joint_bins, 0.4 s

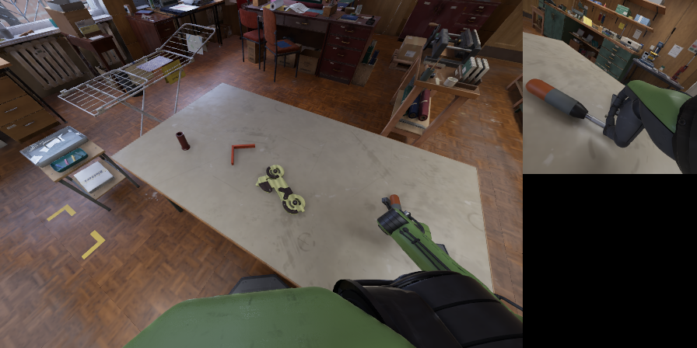R joints -23 51 99 -89 123, 286 -576 806, 9 -26 -96, -27 -94 22, 0, tips 18 41 106, 19 54 107, 7 45 64, -10 42 57. Torso joints 735. Base. Head -5 54. Camera 123 -7 1481, 59 -5 -81, -9 -100 0

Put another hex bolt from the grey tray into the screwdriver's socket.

98 132 140 135 158 0 128 128 128 128 128 128 128 128 128 128 128 128 128 128 128 128 128 128
